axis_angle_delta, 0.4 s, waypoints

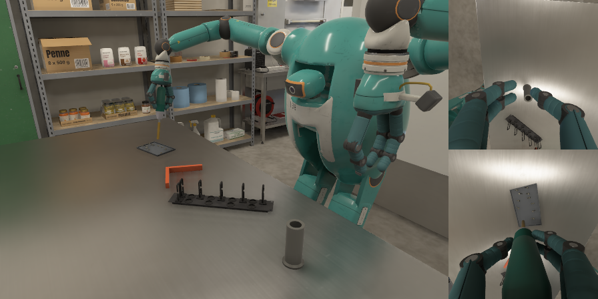R 428 -536 949, 22 17 -96, -96 -13 -24, 26, tips 0 -22 144, 12 22 146, -12 22 146. L 425 433 1041, 0 0 -100, 100 0 0, 22, tips 0 20 145, 12 -19 147, -12 -18 146. Base. Camera 883 732 1259, -48 -80 -36, -85 52 -2

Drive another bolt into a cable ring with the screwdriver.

right position: -0.9 -0.6 0.1; rotation: 0.35 0.06 -0.93 30.6; gripper: 1.2; thumb: 0.0 2.5 -1.2; index: 0.0 -2.0 -0.8; middle: 0.0 -2.1 -0.8
left position: 0.0 0.0 0.0; gripper: 2.2; thumb: 0.0 -0.1 0.0; index: 0.0 0.0 0.0; middle: 0.0 0.0 0.0
base: 0.0 0.0 0.0
